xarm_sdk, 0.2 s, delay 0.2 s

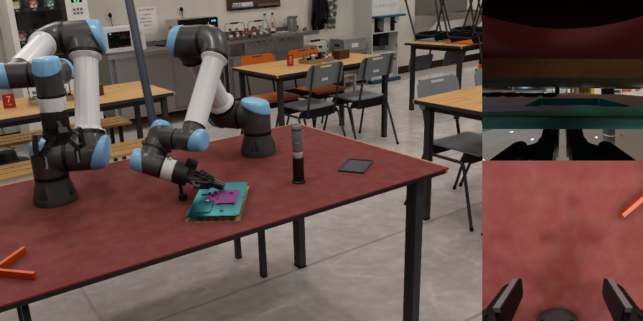R 378 -437 986, 0 -1 -100, 0 -100 1, 81. L 417 36 811, 56 76 -34, -81 59 0, 6. Camera 1955 -729 1427, -83 47 -30, 50 86 -6
right.set_servo_cartesian([377.7, -436.8, 985.7, 179.6, 0.2, 0.1])
right.set_gripper_position(804)
left.set_servo_cartesian([417.2, 35.9, 810.6, -179.2, 70.1, -125.3])
left.set_gripper_position(64)

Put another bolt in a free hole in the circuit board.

right.set_servo_cartesian([377.6, -436.9, 985.7, 179.6, 0.2, 0.1])
left.set_servo_cartesian([417.3, 35.8, 808.2, -179.3, 70.1, -125.4])
left.set_gripper_position(60)
